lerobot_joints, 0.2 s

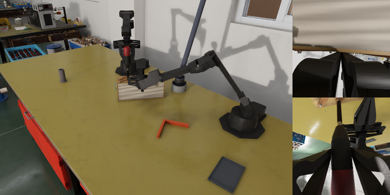R joints 52 -11 108 1 32 -1, 339 -110 266, 47 61 -64, -79 61 1, 36. L joints 50 40 74 77 72 -109, 271 -75 135, -58 -75 -31, 79 -61 -1, 0. Camera 1002 781 664, -58 -64 -50, -74 67 1
{"right_j1.pos": 52.0, "right_j2.pos": -11.0, "right_j3.pos": 108.3, "right_j4.pos": 0.9, "right_j5.pos": 32.4, "right_j6.pos": -0.7, "right_grip.pos": 54, "left_j1.pos": 50.0, "left_j2.pos": 39.9, "left_j3.pos": 73.9, "left_j4.pos": 77.3, "left_j5.pos": 72.1, "left_j6.pos": -109.4, "left_grip.pos": 0}

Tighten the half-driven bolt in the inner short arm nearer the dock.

{"right_j1.pos": 52.2, "right_j2.pos": -11.0, "right_j3.pos": 108.4, "right_j4.pos": 0.6, "right_j5.pos": 32.4, "right_j6.pos": -0.7, "right_grip.pos": 39, "left_j1.pos": 50.0, "left_j2.pos": 39.9, "left_j3.pos": 73.9, "left_j4.pos": 77.3, "left_j5.pos": 72.1, "left_j6.pos": -109.4, "left_grip.pos": 0}
